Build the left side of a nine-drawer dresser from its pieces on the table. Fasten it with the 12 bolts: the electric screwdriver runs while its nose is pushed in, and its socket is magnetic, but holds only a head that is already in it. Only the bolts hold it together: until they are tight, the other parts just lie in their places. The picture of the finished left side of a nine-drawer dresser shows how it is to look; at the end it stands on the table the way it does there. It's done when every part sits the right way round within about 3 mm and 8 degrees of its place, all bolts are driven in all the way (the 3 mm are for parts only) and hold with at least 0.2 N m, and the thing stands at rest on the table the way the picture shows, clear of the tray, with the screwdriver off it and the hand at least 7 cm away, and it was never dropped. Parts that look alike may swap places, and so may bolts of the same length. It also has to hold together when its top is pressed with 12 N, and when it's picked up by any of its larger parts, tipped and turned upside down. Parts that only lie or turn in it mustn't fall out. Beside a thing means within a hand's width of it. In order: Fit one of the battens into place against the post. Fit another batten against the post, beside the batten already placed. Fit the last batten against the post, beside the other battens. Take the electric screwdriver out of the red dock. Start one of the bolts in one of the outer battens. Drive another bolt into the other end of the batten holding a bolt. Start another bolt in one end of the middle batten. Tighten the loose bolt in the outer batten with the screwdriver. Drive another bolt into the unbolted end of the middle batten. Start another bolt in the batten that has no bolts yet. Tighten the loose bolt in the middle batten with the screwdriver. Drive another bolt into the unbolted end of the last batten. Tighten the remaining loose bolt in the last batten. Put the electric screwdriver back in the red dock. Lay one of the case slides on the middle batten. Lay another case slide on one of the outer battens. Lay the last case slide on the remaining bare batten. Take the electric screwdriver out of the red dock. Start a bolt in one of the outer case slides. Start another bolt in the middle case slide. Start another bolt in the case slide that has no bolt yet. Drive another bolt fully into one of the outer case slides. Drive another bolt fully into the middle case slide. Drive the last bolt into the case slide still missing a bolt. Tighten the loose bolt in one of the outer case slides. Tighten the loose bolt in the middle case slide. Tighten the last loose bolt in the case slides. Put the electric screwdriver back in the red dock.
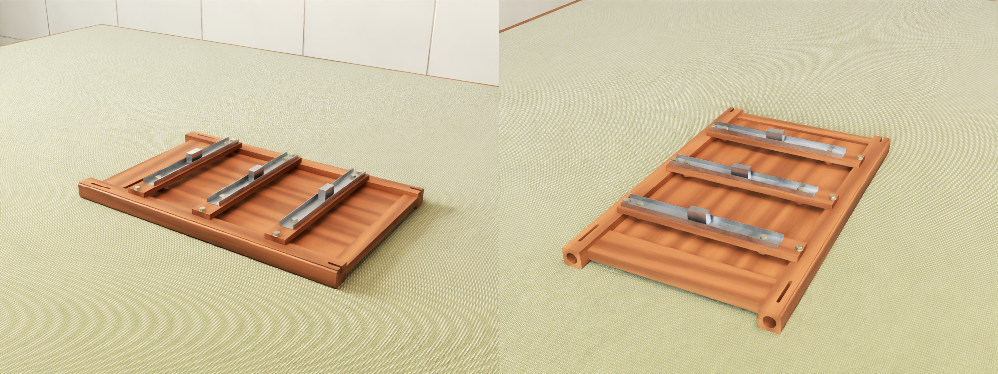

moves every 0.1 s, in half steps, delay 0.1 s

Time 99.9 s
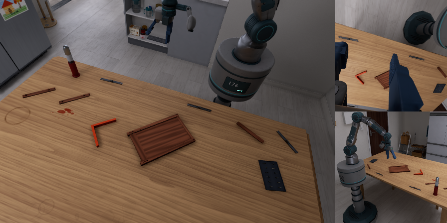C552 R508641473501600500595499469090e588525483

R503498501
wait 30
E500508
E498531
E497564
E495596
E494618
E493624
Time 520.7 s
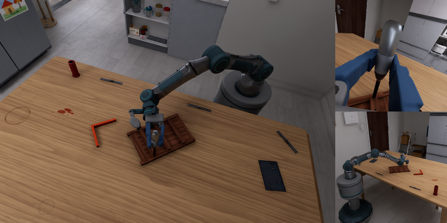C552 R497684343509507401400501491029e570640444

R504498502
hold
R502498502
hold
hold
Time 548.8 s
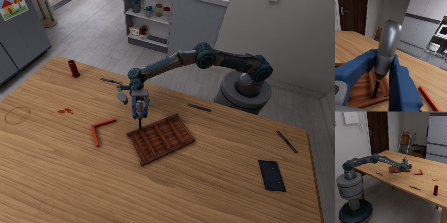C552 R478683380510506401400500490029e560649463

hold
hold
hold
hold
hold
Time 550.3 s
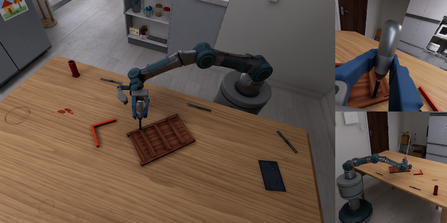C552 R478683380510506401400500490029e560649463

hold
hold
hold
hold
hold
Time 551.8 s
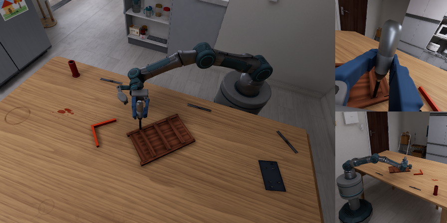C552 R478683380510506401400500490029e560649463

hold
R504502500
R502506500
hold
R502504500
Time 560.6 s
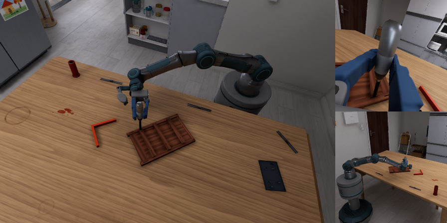C552 R478684379510509401400501490029e560649463

R504496500500500500500
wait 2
R504496500500500500500
hold
R504496500502500500500
hold
R504496500
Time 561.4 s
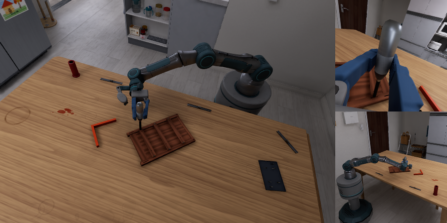C552 R478684379510510401400500490029e561649462

hold
R504498500
R502498500
R502496498502500500500
hold
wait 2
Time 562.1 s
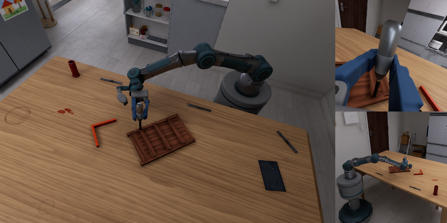C552 R478684378510511401401501490029e561649462

R504496500
hold
R504496500502500500500
hold
R504496500
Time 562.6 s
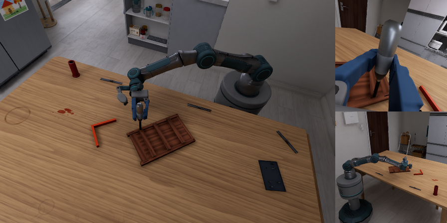C552 R478684378510512401400500490029e561649462

hold
R504496500
hold
R504496498502500500500
hold
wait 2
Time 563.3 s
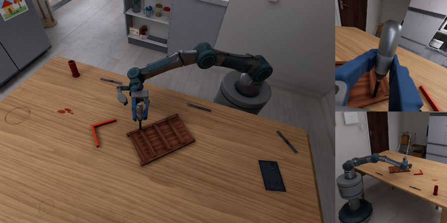C552 R478684377510513401400500490029e561648462

R504496500
R504496498
R504496498502500500500
hold
R504498500
R502498500
hold
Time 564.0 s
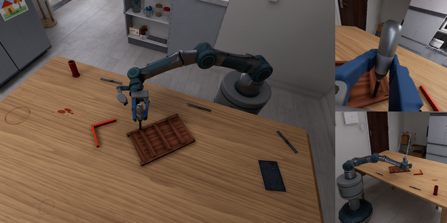C552 R478685377510514402401500490029e561648462

R502498498500500500500
hold
hold
R504498500500502500500
hold
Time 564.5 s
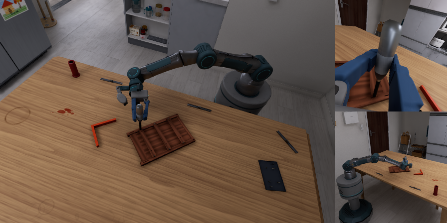C552 R478685377510515402401501490029e561649461

R504498500500500500500
hold
R504498500500500500500
R502498500
hold
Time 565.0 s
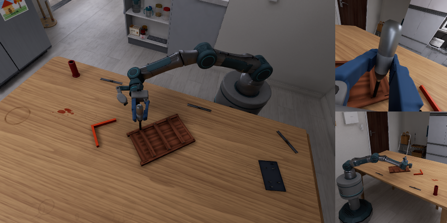C552 R478685377510516402400500490029e561648461

R504498500500500500500
hold
R504498498502500500500
hold
hold
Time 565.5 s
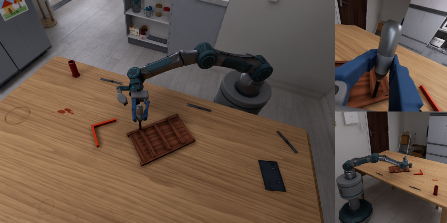C552 R478685376510517402400501490029e561648461

hold
R502498500
hold
R504498500502500500500
hold
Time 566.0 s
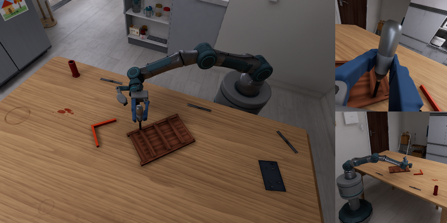C552 R478685376510518402400501490029e561648461

R504496500
hold
R504498500
hold
R504498500502500500500
hold
R504498500
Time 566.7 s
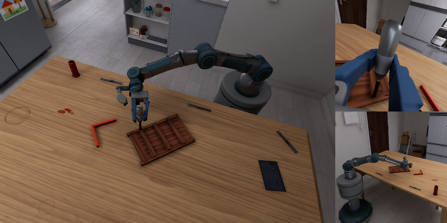C552 R478685375510519402401501490029e561648461

R504498500
hold
R502498500502500500500
hold
R504498500
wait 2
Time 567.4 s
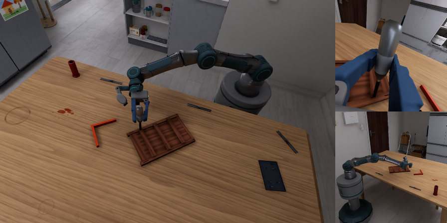C552 R478685375510520403401501490029e561648460

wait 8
R504498500502500500500
hold
R504496498
hold
hold
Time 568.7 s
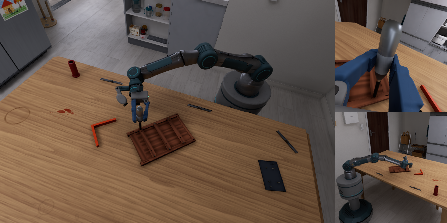C552 R478685375510521403401501490029e562648460

R504496500
R504496498502500500500
R504498498
hold
hold
